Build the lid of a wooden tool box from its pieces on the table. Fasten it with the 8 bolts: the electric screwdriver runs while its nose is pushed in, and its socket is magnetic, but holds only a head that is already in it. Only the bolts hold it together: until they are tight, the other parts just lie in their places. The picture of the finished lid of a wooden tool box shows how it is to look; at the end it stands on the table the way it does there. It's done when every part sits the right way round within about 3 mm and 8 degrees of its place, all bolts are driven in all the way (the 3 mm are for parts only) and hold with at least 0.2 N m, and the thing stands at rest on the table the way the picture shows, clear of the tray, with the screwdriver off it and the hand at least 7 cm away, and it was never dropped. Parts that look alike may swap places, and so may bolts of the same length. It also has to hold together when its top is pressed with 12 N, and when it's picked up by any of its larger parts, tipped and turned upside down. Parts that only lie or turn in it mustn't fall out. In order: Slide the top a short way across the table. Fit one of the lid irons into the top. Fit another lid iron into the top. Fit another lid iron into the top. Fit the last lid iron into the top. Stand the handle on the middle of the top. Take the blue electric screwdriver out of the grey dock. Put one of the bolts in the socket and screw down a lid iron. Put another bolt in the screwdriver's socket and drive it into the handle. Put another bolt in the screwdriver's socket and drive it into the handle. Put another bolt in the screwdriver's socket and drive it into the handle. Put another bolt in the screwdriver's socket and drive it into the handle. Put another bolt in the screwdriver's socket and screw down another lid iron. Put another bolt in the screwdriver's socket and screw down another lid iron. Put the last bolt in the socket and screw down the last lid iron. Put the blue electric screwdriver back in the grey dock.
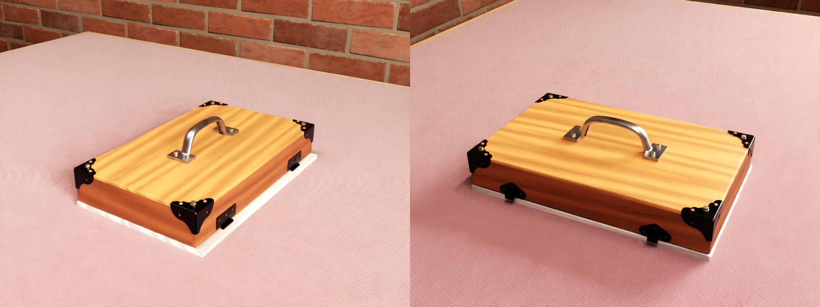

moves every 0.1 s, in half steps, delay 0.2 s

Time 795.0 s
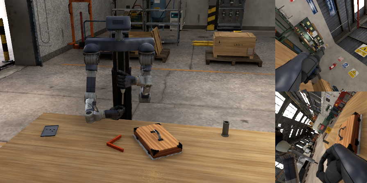C520 R474690687571482568570505429000t518540605i519550608m507545563r490543556l478542551e407698748 L460636691403487522520516597000t564404580i522462574m505464574r489466573l471454576e511702761

hold
hold
hold
hold
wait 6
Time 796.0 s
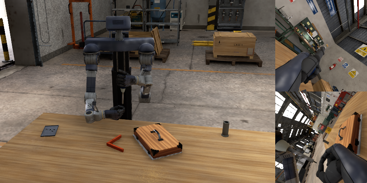C520 R474690687571482568570505429000t518540605i520550608m507545563r490543556l478542551e407698748 L460635691403487522520516597000t564404580i522462574m505464574r489466573l471454576e511702761

hold
hold
hold
hold
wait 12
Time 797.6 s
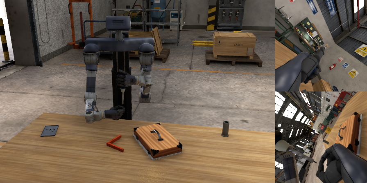C520 R474690687571482568570505429000t518540605i520550608m507545563r490543556l478542551e407698748 L460635691403487522520516597000t564404580i522462574m505464574r489466573l471454576e511702761

hold
hold
hold
hold
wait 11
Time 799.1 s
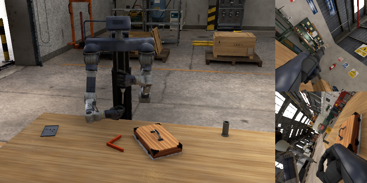C520 R474690687571482568570505429000t518540605i520550608m507545563r490543556l478542551e407698748 L460635691403487522520516597000t564404580i522462574m505464574r489466573l471454576e511702761

hold
hold
hold
hold
hold
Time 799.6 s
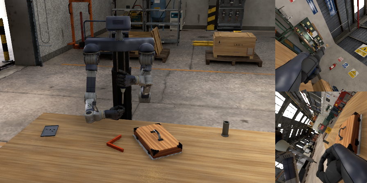C520 R474690687571482568570505429000t518540605i520550608m507545563r490543556l478542551e407698748 L460635691403487522520516597000t564404580i522462574m505464574r489466573l471454576e511702761

hold
hold
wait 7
R500498497503500500500 L501490501
R502494489509500502500 L505478497
